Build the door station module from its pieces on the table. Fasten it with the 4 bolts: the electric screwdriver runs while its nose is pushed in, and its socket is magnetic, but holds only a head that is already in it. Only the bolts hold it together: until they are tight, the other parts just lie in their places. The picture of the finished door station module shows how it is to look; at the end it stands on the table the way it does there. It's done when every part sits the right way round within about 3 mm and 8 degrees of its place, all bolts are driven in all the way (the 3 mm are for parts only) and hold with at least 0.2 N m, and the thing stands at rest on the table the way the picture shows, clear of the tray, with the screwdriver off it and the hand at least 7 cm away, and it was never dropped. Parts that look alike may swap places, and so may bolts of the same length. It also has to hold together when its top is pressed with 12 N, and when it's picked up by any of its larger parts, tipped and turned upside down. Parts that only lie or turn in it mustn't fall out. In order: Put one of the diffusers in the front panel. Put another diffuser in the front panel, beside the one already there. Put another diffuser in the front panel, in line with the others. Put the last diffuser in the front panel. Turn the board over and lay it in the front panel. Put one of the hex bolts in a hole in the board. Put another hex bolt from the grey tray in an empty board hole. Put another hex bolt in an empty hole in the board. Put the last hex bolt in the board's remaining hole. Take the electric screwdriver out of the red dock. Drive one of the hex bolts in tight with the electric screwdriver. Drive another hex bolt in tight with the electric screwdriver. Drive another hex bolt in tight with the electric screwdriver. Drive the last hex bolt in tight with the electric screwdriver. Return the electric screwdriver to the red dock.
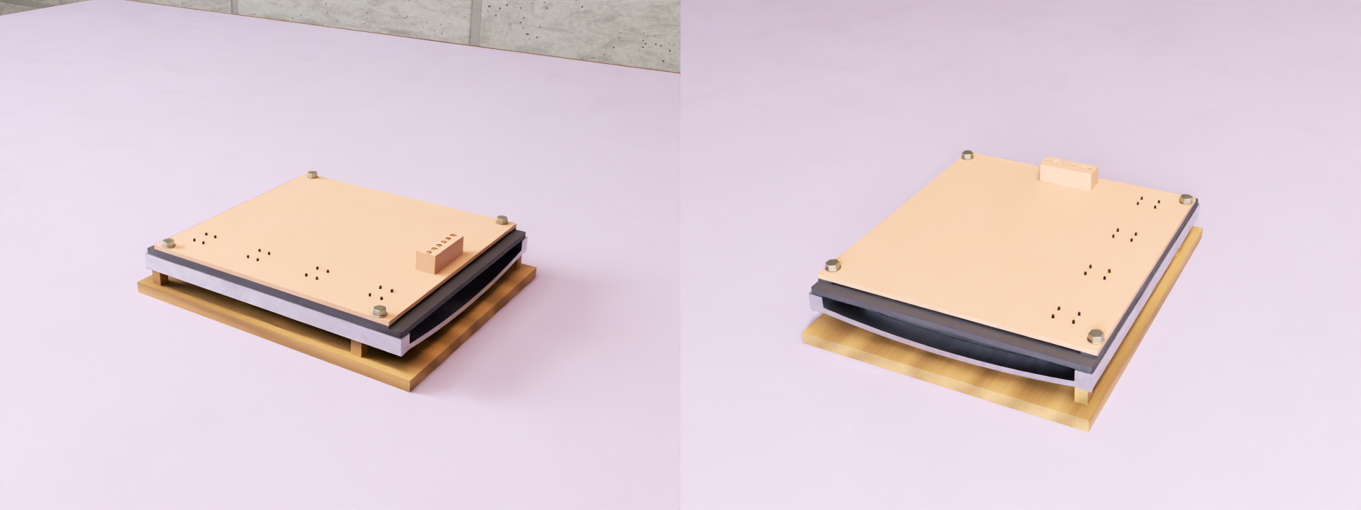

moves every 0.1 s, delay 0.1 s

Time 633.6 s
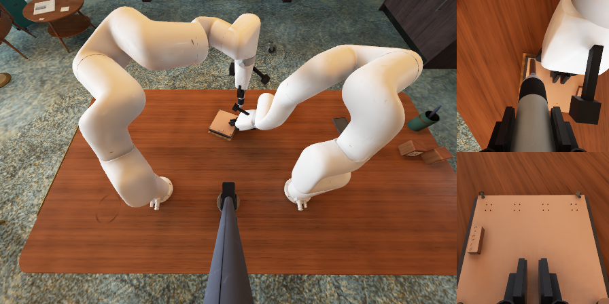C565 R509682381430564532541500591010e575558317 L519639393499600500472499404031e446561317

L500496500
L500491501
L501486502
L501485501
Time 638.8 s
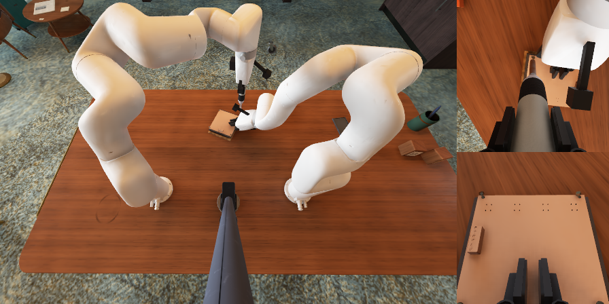C565 R509682381430564532541500591010e575558317 L519633393499600500472499404031e446561317

hold
hold
hold
hold
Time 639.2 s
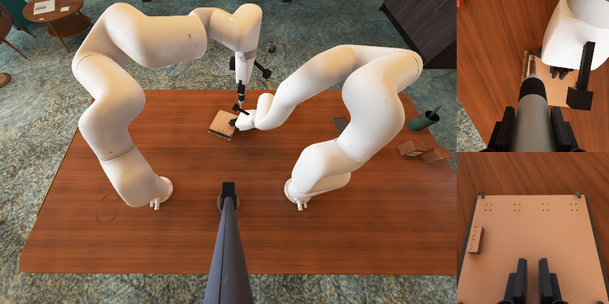C565 R509682381430564532541500591010e575558317 L519633393499600500472499404031e446561317

hold
hold
hold
hold
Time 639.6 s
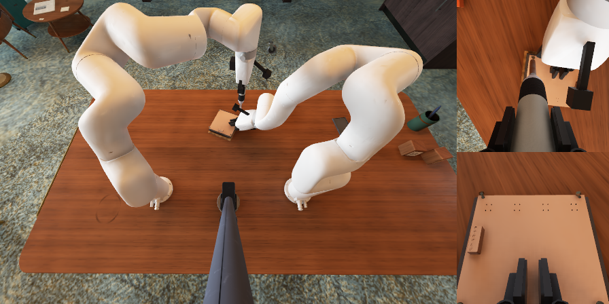C565 R509682381430564532541500591010e575558317 L519633393499600500472499404031e446561317

hold
hold
hold
hold
hold
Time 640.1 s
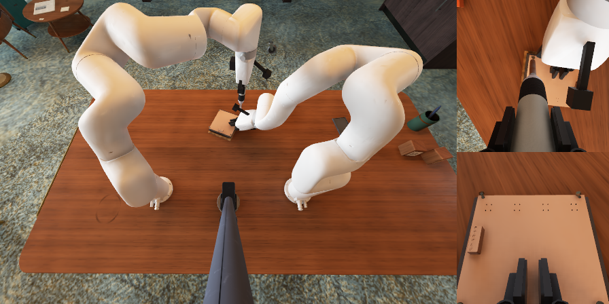C565 R509682381430564532541500591010e575558317 L519633393499600500472499404031e446561317

hold
hold
hold
hold
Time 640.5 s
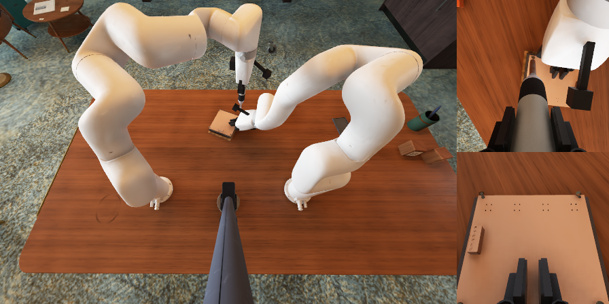C565 R509682381430564532541500591010e575558317 L519633393499600500472499404031e446561317

hold
hold
hold
hold
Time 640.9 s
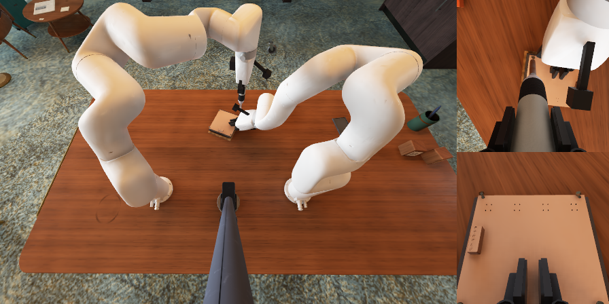C565 R509682381430564532541500591010e575558317 L519633393499600500472499404031e446561317

hold
hold
hold
hold
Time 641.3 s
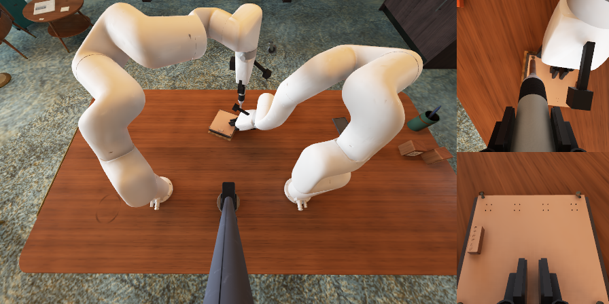C565 R509682381430564532541500591010e575558317 L519633393499600500472499404031e446561317

hold
hold
hold
hold
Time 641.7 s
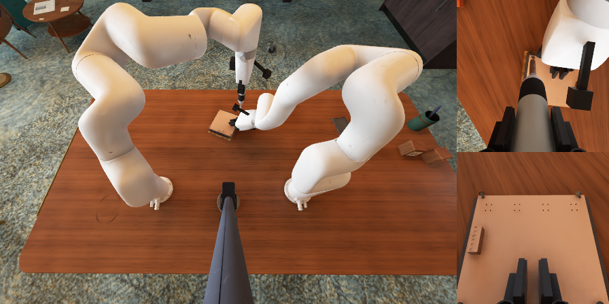C565 R509682381430564532541500591010e575558317 L519633393499600500472499404031e446561317

hold
hold
hold
hold
